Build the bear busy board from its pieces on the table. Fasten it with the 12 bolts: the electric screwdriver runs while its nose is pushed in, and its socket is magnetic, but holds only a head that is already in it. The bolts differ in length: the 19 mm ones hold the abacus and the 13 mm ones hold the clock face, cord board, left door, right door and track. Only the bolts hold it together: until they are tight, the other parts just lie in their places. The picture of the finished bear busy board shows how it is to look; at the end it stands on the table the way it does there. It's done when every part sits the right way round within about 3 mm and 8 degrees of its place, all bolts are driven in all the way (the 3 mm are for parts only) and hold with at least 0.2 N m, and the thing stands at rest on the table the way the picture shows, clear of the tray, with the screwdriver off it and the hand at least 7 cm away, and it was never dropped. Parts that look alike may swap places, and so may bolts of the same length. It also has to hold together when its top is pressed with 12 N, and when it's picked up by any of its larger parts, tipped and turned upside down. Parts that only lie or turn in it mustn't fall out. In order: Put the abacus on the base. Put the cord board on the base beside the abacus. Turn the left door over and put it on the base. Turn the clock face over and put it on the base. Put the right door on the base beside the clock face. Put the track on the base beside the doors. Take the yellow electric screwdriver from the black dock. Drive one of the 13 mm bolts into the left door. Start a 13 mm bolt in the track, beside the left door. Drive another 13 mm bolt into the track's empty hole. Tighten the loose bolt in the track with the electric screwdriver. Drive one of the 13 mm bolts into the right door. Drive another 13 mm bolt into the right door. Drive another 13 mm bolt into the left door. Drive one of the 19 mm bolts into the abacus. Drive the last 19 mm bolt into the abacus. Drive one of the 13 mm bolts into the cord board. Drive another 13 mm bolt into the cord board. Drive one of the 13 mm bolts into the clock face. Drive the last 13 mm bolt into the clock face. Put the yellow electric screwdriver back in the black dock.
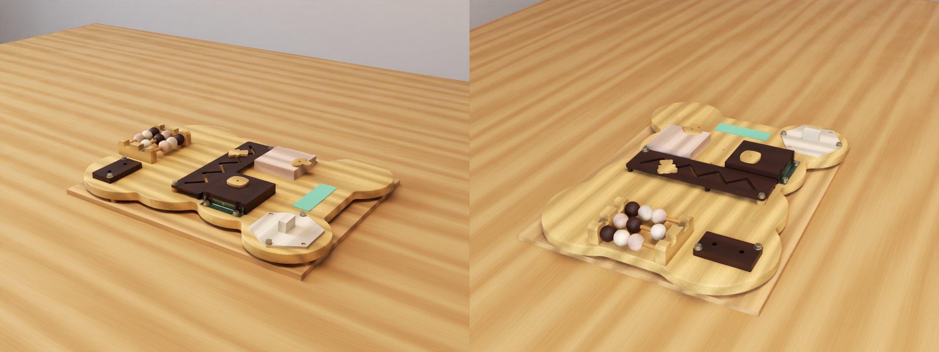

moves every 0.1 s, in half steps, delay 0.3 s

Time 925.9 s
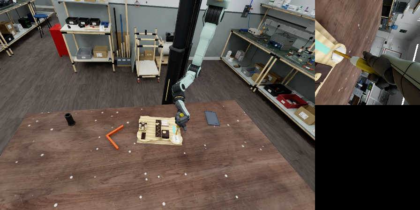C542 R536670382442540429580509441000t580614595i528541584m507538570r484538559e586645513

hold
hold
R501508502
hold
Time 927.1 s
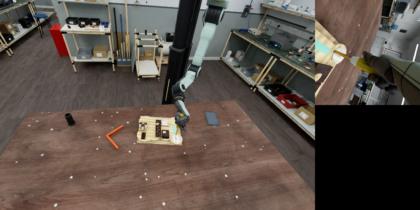C542 R536670382442540429580509441000t580614595i528541584m507538570r484538559e586645513

hold
hold
hold
hold
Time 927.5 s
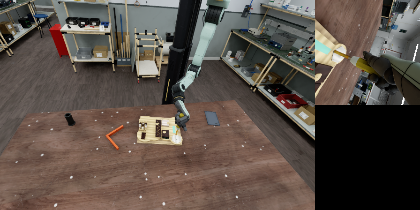C542 R537670382443540428580509441000t581614595i528541585m506539570r484538560e586645513

hold
hold
hold
hold
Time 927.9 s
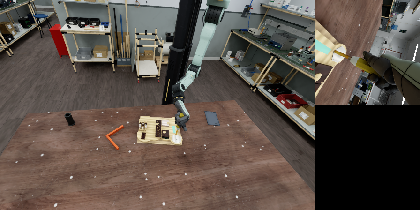C542 R536671382442540429580509441000t581614595i528541584m506539570r484538559e586645513

hold
hold
hold
hold
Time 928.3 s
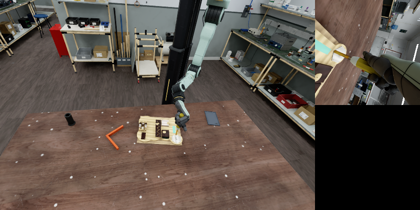C542 R536670382442540429580509441000t581614595i528541584m506539570r484538559e586645513

hold
R502504499498496501500
R504498500498492501500
R507496501499490503500
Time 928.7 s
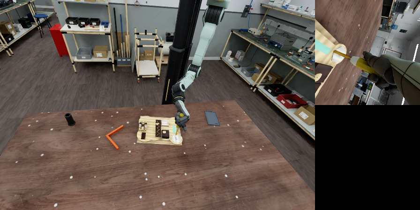C542 R536670382442540429580509441000t581614595i528541584m506539570r484538559e586645513

R507496501499488503500
R505496502498494501500
R501496502499504498500
R499496503
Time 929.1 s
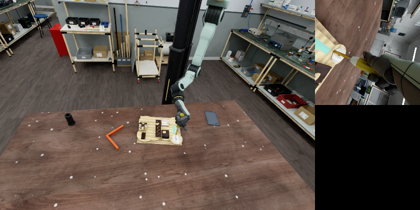C542 R538670382447539424584510447000t581614595i528541585m507538570r484538559e585645513

R501494502
R501492502
R503490501
hold
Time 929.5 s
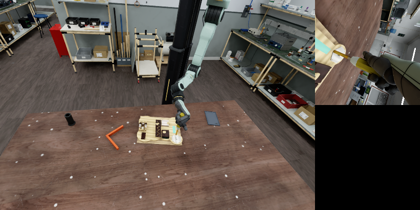C542 R538670382446538425583510445000t581614595i528541585m507539570r484538559e585645514

R500498500
hold
hold
hold
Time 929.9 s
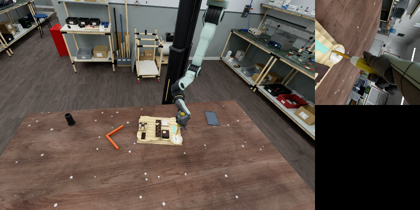C542 R538668382446539425583509445000t581614595i528541585m507539570r484538559e585645514

hold
hold
hold
hold
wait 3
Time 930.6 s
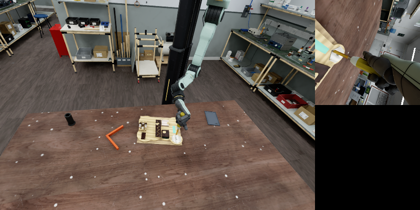C542 R538669382446539425583509445000t581614595i528541585m507539570r484538559e585645514

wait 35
R501496502
R501484502
R503468501
R516462505504496503500
R535468515508490507500
R558486523513482511500
R575504525517476514500
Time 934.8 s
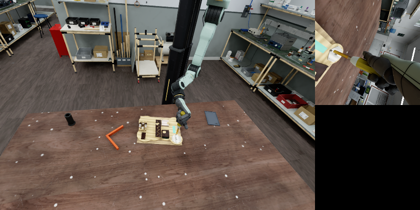C542 R539664382446539425583510446000t581614595i528541585m507539570r484538559e586645514

R582512528519472514500
R582514528519472514500
R583516527519472514500
R583518527520472516500
